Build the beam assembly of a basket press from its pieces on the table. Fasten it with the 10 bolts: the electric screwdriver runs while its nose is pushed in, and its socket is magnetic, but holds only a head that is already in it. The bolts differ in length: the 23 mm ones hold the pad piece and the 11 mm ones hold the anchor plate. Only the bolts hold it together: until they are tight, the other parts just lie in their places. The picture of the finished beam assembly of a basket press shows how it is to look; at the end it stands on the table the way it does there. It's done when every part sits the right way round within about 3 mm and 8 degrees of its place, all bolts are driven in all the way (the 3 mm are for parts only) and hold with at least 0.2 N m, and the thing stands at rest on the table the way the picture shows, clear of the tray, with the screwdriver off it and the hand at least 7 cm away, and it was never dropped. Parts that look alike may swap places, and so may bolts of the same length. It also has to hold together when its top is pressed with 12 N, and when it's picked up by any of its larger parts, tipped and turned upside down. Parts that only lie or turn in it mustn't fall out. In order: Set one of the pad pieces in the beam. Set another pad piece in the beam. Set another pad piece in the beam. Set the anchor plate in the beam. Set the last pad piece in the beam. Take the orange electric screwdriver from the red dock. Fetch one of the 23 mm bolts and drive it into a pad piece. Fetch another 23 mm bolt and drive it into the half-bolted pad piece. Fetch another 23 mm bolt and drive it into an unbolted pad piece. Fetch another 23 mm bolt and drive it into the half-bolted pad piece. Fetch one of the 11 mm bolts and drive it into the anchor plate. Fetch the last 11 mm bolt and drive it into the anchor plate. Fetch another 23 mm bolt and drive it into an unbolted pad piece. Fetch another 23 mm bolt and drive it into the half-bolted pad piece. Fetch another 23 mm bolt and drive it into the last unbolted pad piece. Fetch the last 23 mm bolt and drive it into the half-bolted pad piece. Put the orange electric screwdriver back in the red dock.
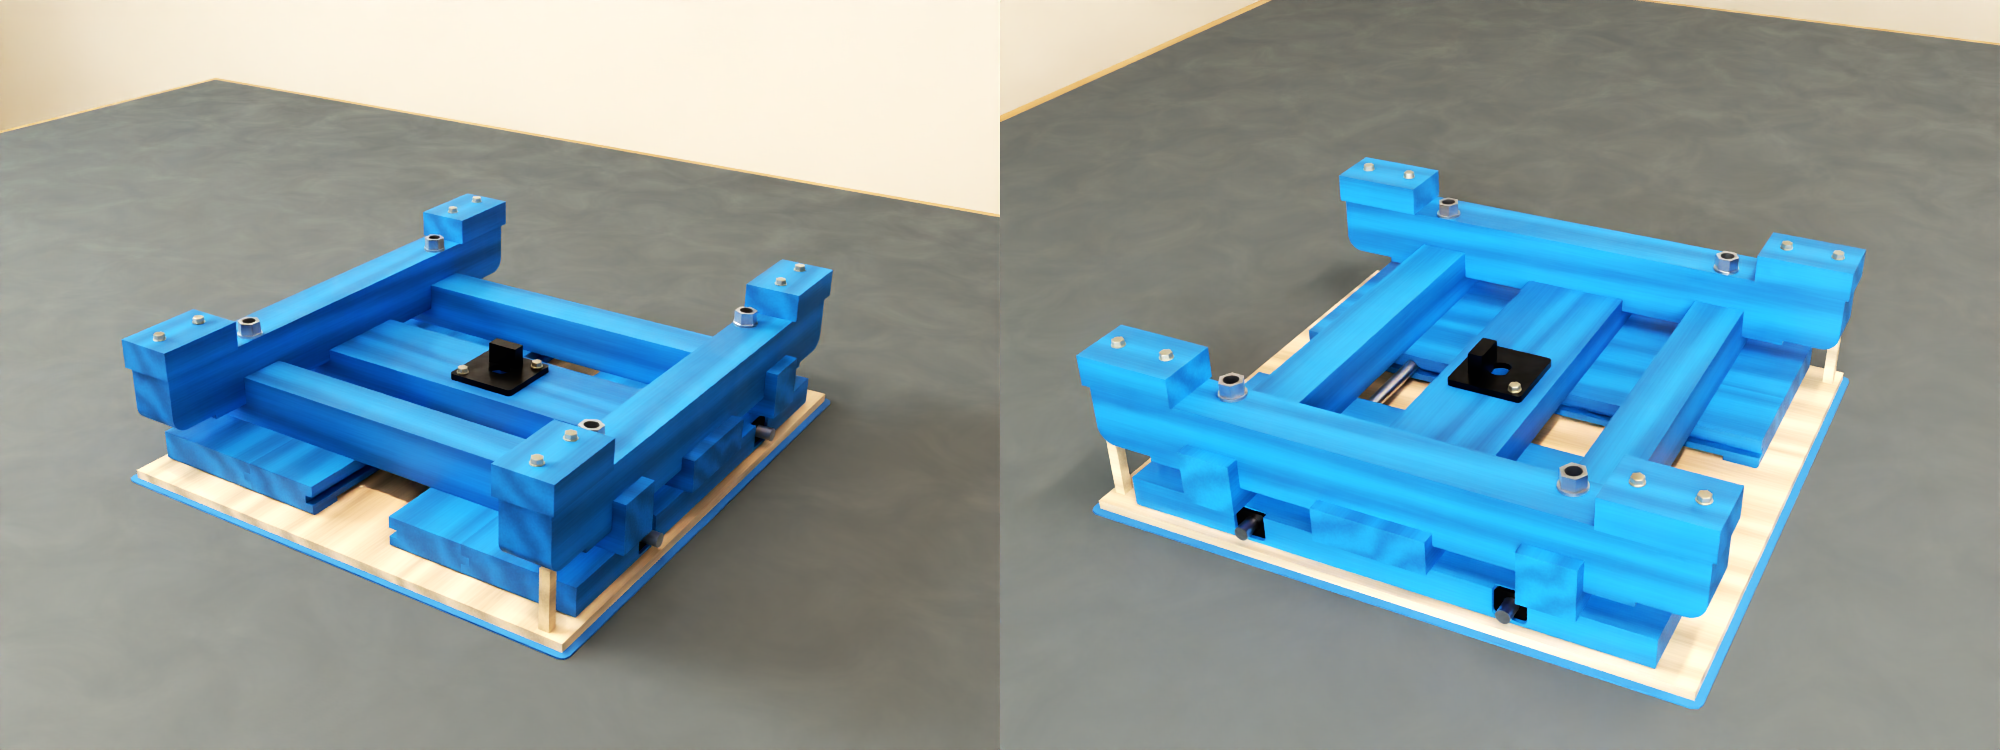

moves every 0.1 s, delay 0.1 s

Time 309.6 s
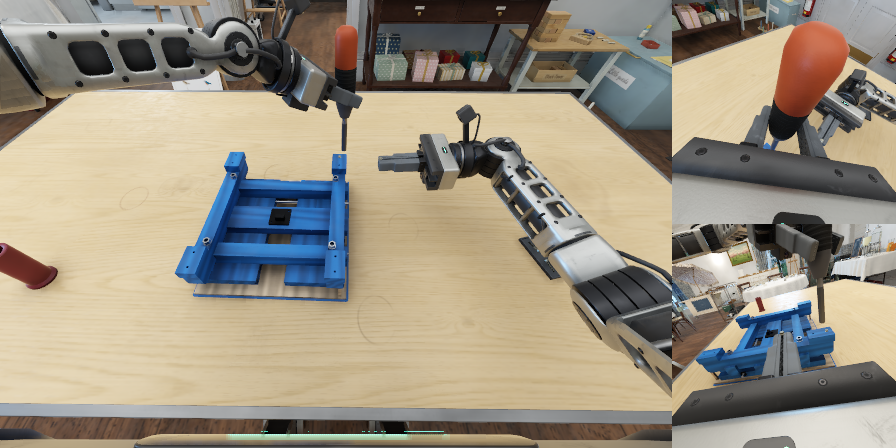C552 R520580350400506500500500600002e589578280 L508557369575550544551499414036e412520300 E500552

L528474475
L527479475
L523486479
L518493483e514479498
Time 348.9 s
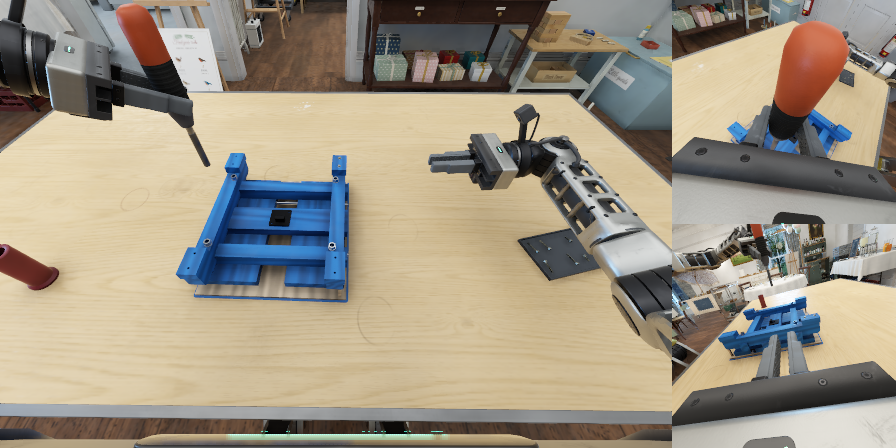C552 R545580350400507500500500600012e597572278 L447546342575549543550500413036e374526254 E500552

hold
hold
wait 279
R501500499497500499500
R503501498493501498500
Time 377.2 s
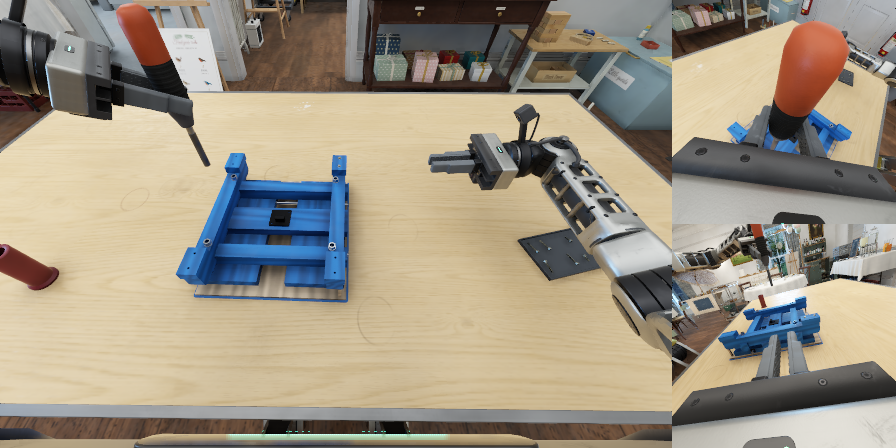C552 R545580350400507500500501600012e597572278 L447546342576549543549500413036e374526254 E500552

R506501497488502496500
R509502496483503494500
R511503496477504492500
R513505495472505491500
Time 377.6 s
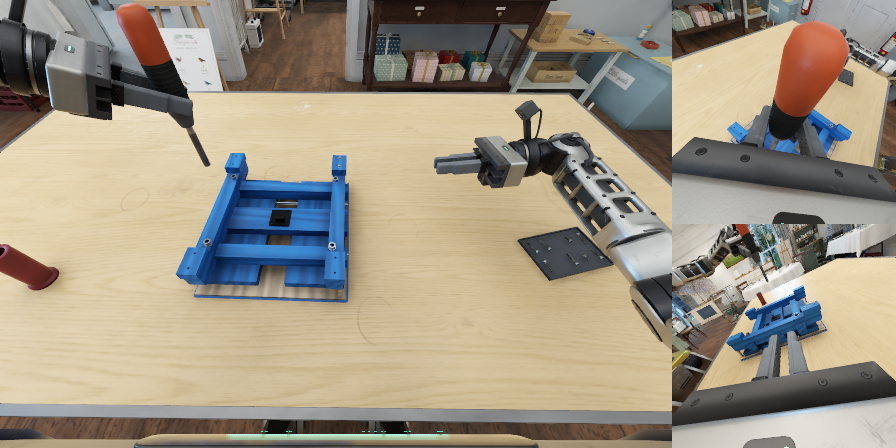C552 R548581349401515501504523597012e601571276 L447546342576549543549500413036e374526254 E500552

R515504494470507490500
R516504494469508489500
R516504494468509489500 L500499499
R516505493469511489500
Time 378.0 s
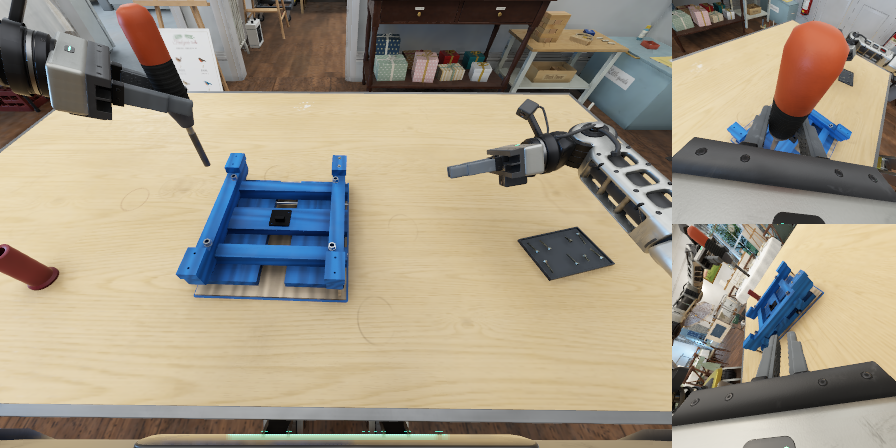C552 R555583347405531501521562576012e607565274 L447546342576549543549500413036e374526254 E500552

R517505493470513489500
R517505493470514489500
R517506493470515489500
R516506494471517490500
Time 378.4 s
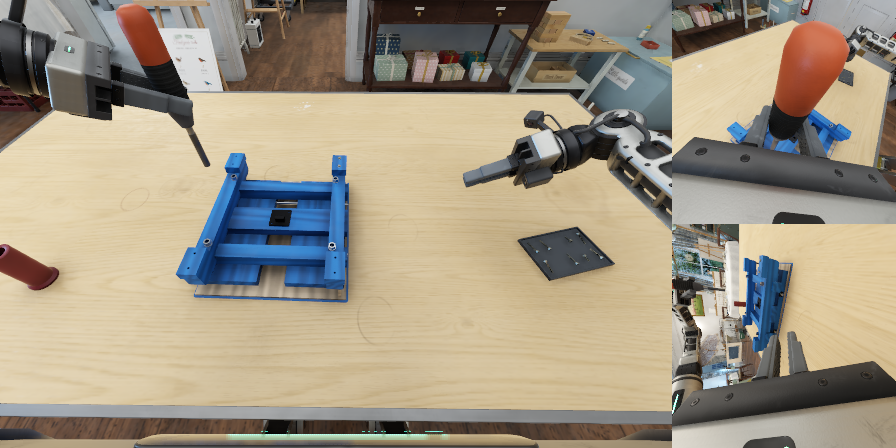C552 R562585343412548501546582534012e613559271 L447546342576549543549500413036e374526254 E500552

R517506494472518489500
R517506493473519489500
R517506493474520489500
R517506494475521489500
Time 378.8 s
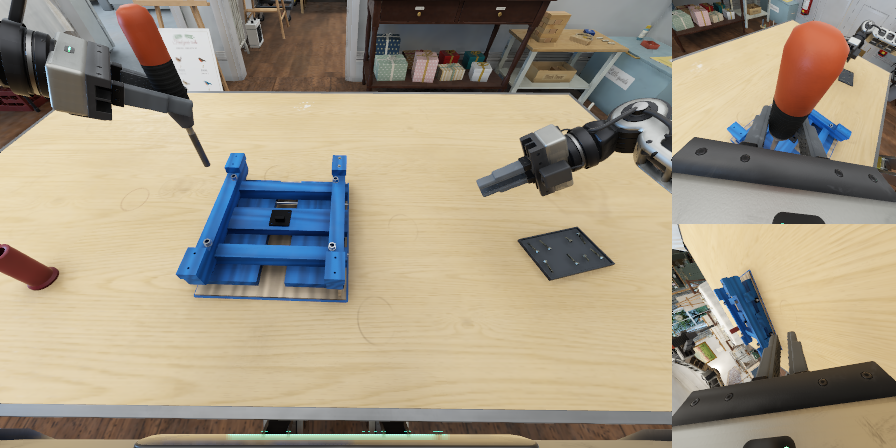C552 R570588341422563501562577483012e618553268 L447546342576549543549500413036e374526254 E500552

R518506494476523489500
R518506493477524489500
R518506493478525489500
R517507493479525489500
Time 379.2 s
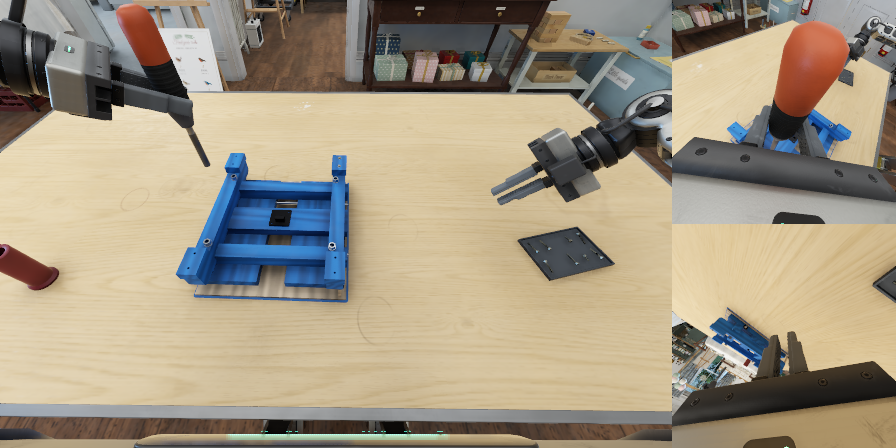C552 R578591338435576502559551437012e621548266 L447546342576549543549500413036e374526254 E500552

R517507493480526489500
R518507492481528489500
R518507493483529489500
R518507494484529489500
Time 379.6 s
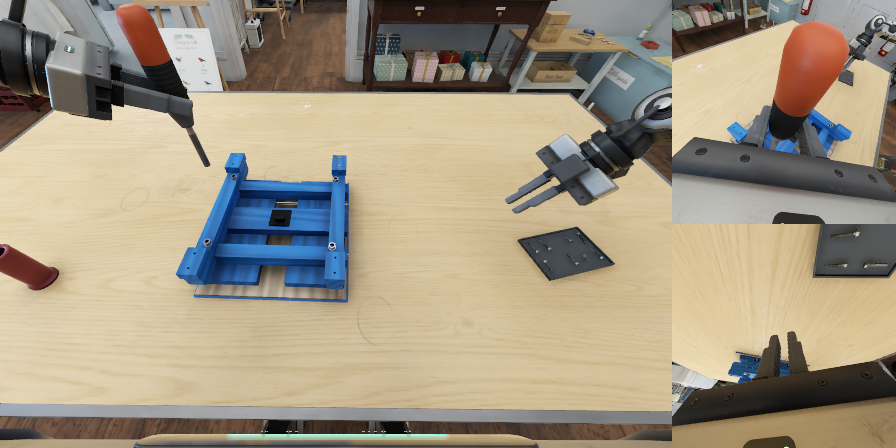C552 R586594335450587501531520407012e623545263 L447546342576549543549500413036e374526254 E500552

R517507494485529489500
R517508494486530489500
R518507494488531489500
R519507494490532489500
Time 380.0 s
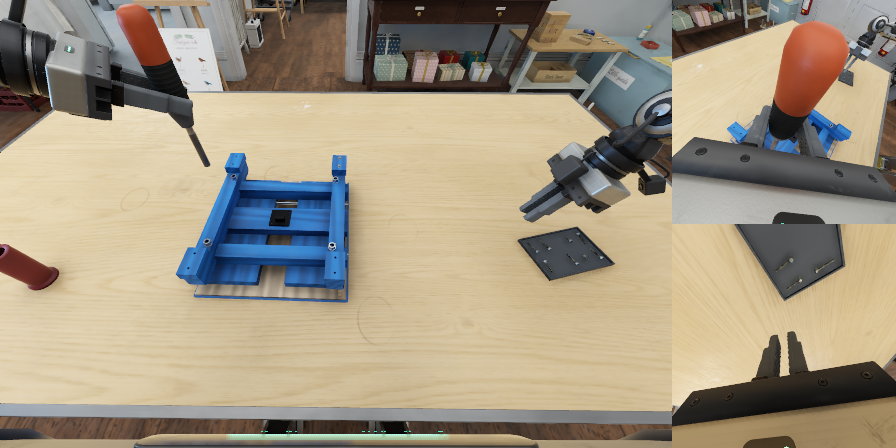C552 R594597332466594501487496401012e625542261 L447546342576549543549500413036e374526254 E500552

R518508494491532489500
R517509493492532489500
R517509493494531489500
R517508494496531489500
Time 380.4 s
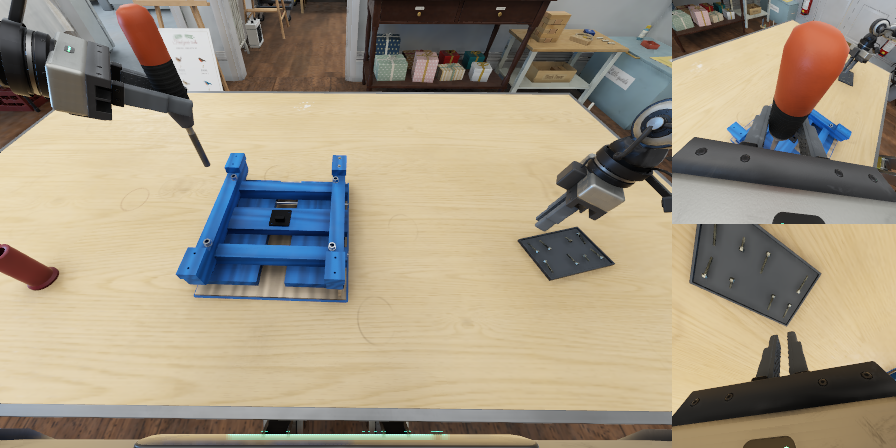C552 R602601329484599501441491420012e626541259 L447546342576549543549500413036e374526254 E500552

R515509495497527491500
R512510496497522493500
R509511497498517494500
R505512497499511496500
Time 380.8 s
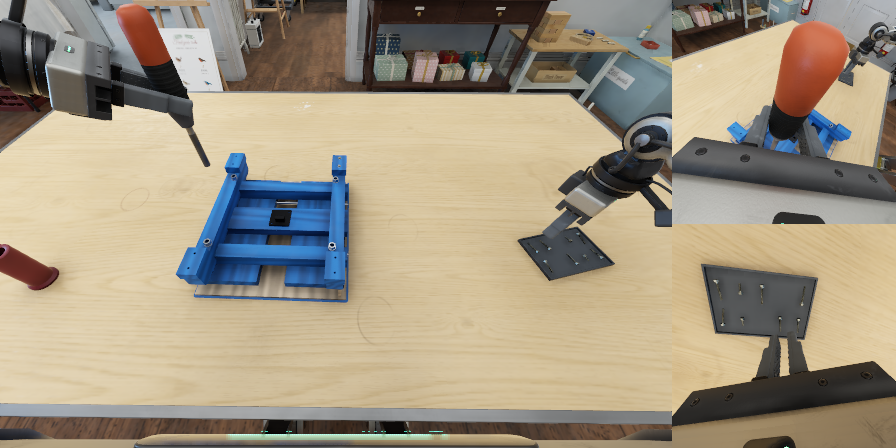C552 R608605328497600500414497448012e626541258 L447546342576549543549500413036e374526254 E500552

R503511498500506498500
R502509499
R500507500
R500505500
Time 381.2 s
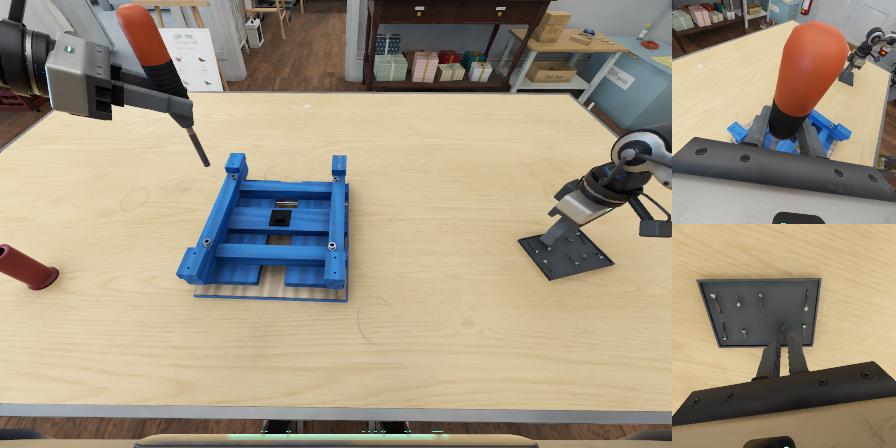C552 R609610327500600500410500456012e626542258 L447546342576549543549500413036e374526254 E500552

R500503500
hold
hold
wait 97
R500502500
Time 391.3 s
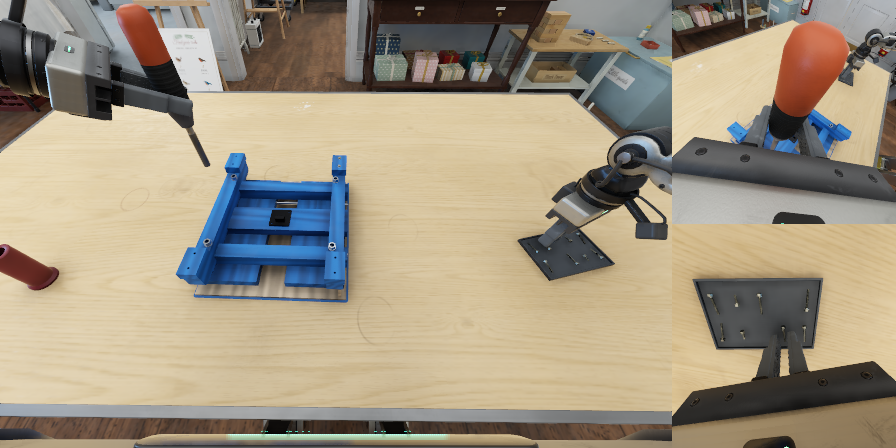C552 R609611327500600500410500455012e626543258 L447546342576549543549500413036e374526254 E500552

R499504500500501500500
R499506500
R500506500500501500500
R500505500
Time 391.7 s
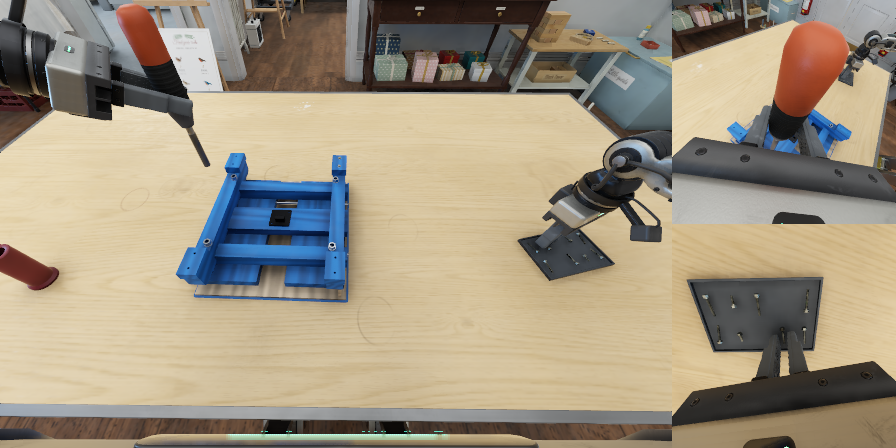C552 R609613327500600500410500456012e625543258 L447546342576549543549500413036e374526254 E500552

R500504499
R501503499
hold
hold
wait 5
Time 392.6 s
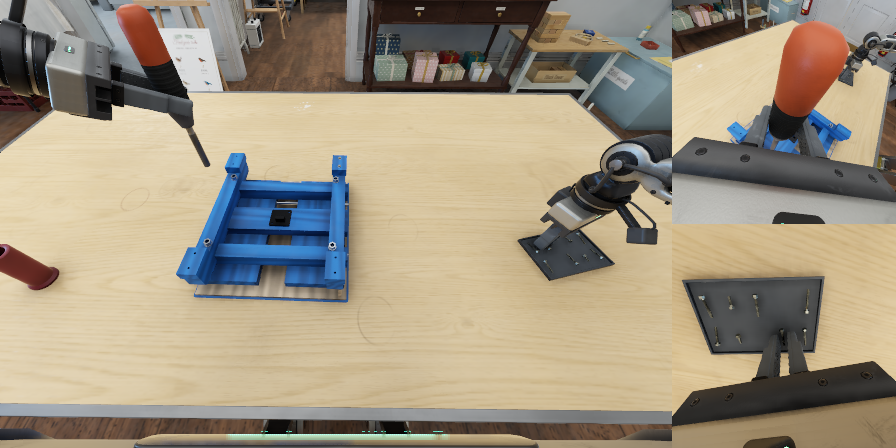C552 R609614327500600500410500457012e625544259 L447546342576549543549500413036e374526254 E500552

hold
hold
hold
hold
hold
hold
R501502499500500500496
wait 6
R501502498
R501502496
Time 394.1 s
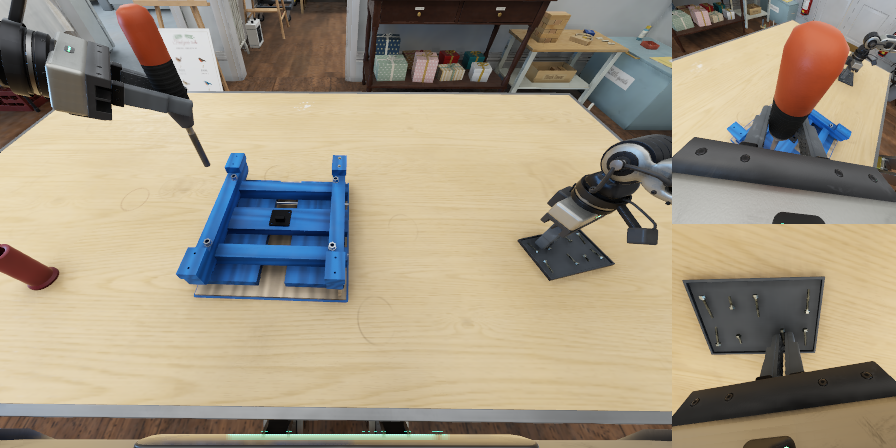C552 R609614327500600500410500457005e625544258 L447546342576549543549500413036e374526254 E500552

R502501495
R502501496
R501501498
hold
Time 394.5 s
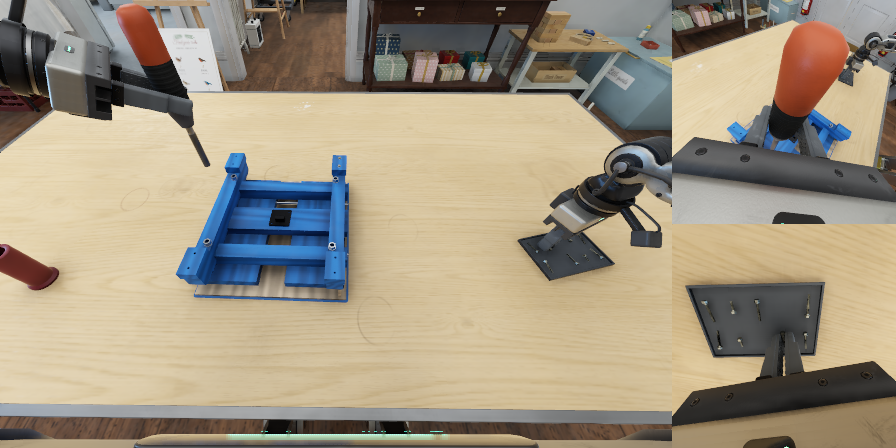C552 R609614326500600500410500457005e626543257 L447546342576549543549500413036e374526254 E500552

R500501499500500500495
hold
hold
hold
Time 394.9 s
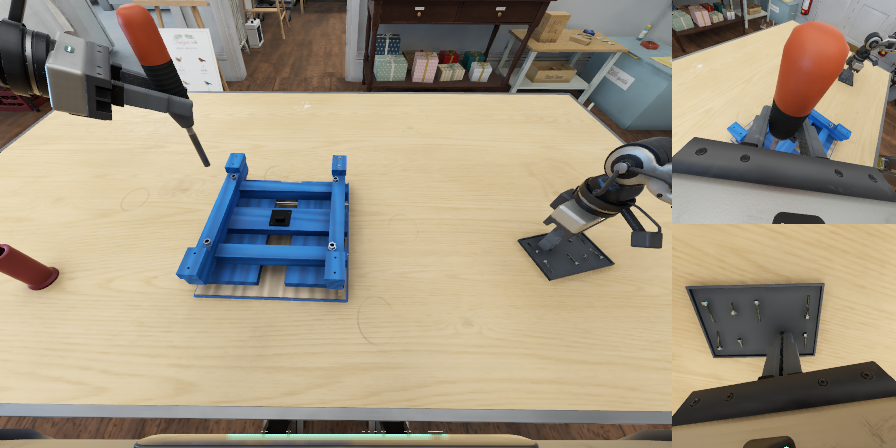C552 R609614326500600500410500457002e626543257 L447546342576549543549500413036e374526254 E500552

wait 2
R500499500
R500496500
R500491500
R500489500
R501492499
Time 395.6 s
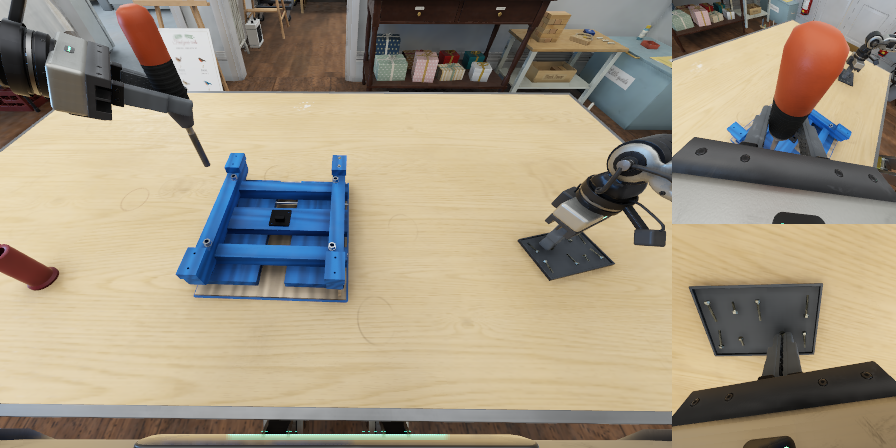C552 R609612325500600500410500457002e626542257 L447546342576549543549500413036e374526254 E500552

R500496500
hold
hold
hold
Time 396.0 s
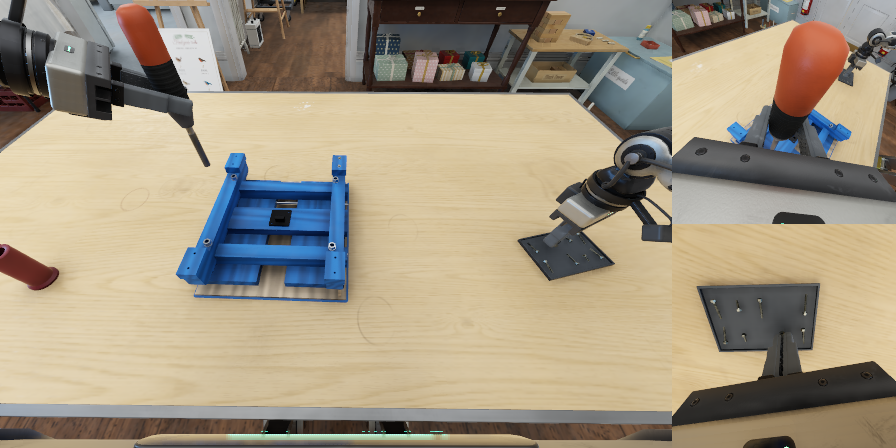C552 R609610325500600500410500457002e626542256 L447546342576549543549500413036e374526254 E500552

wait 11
R499498500500499500500 L504498500
R498496500500497501500 L509497501
R495494501500493503500 L517495502
R492492503501488504500 L524494503
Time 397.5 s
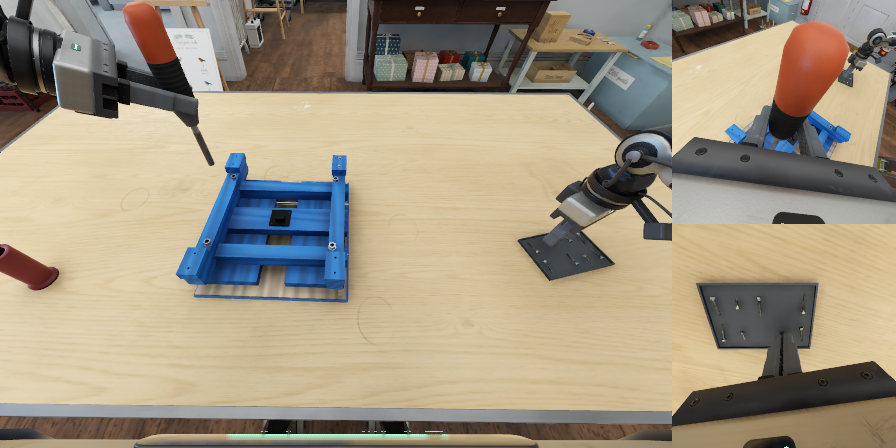C552 R608609326499600500412499453002e626542256 L450545343576550543549500413036e374525255 E500552

R487491505502482506500 L533493504
R483490506502477508500 L540492505e511488525
R480490506503473510500 L544491505
R477490506505470511500 L545492505
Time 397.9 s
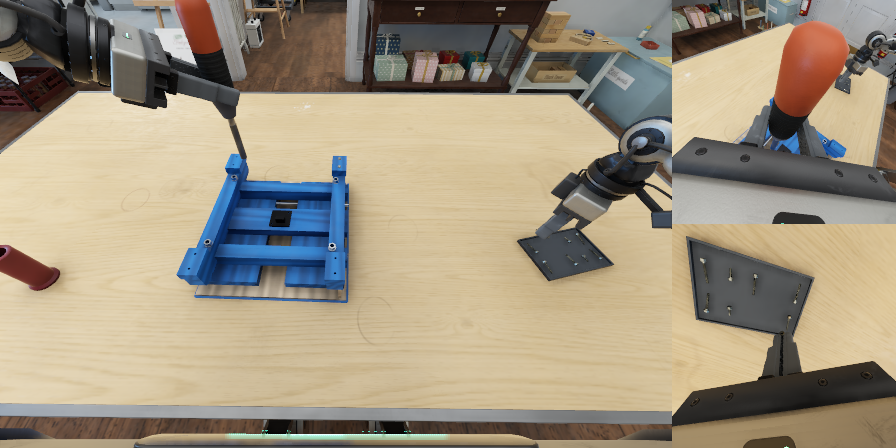C552 R602605328488599501430492429002e626542258 L466543345576550543549500413036e378523264 E500552

R475492506506469511500 L545494506
R475493507508469511500 L546494506e524482530
R476493507509469511500 L547496506
R477491506511469511500 L548498505
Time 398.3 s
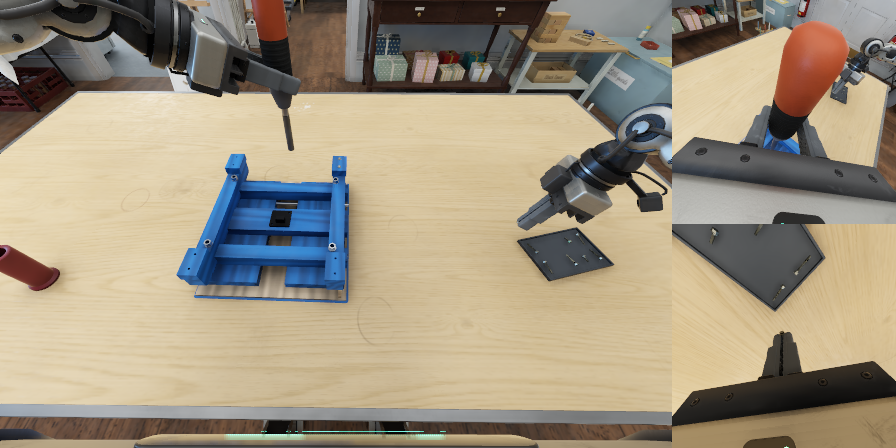C552 R591601331471596501472493404002e625543260 L487541347576550542549499413036e387516278 E500552

R477491506512470511500 L547500505
R477492507513471511500 L547500506
R476492507514471510500 L545502506e538484522
R476492506516472510500 L543505505
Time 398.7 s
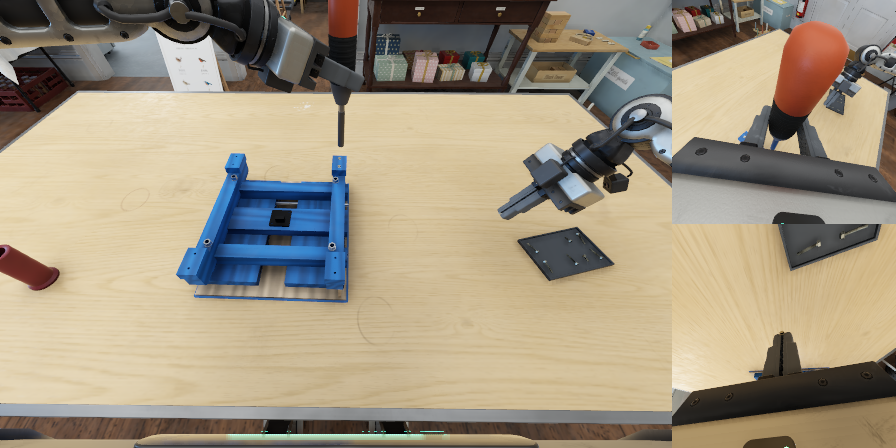C552 R581597334454589501518510402002e623545263 L508541350576550542549499413036e401509291 E500552

R475491507517473511500e496505506 L536506505
R476492507518473511500 L529507505
R476493507519474511500 L521508504
R476493506520475511500 L515507503
